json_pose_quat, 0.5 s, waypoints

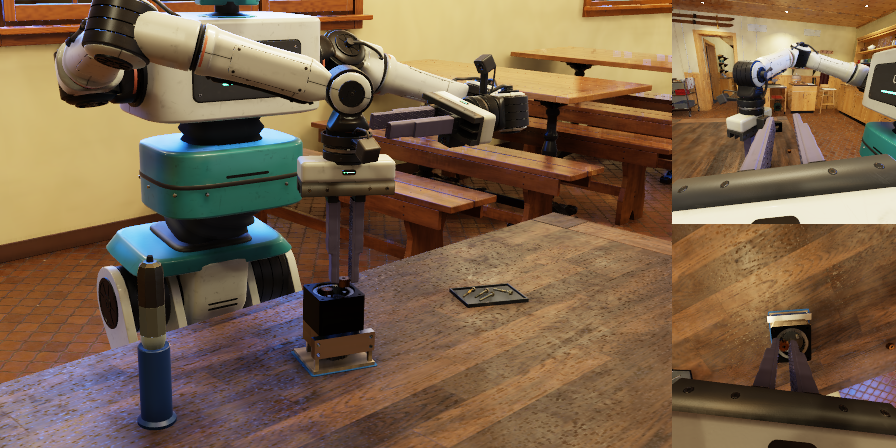R 481 -32 891, 0 0 -100, -40 -91 0, 16. L 399 96 1078, 0 -100 0, -98 0 18, 30. Base. Camera 1440 -697 1311, -79 54 -29, 56 83 2
{"right": {"position": [0.481, -0.032, 0.891], "rotation": [0.001, -0.978, 0.206, 0.002], "gripper": 0.016}, "left": {"position": [0.399, 0.096, 1.078], "rotation": [0.541, 0.544, -0.454, 0.454], "gripper": 0.030}, "base": [0.000, 0.000, 0.000]}

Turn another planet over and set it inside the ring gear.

{"right": {"position": [0.481, -0.032, 0.886], "gripper": 0.000}, "left": {"rotation": [0.542, 0.542, -0.455, 0.454]}}
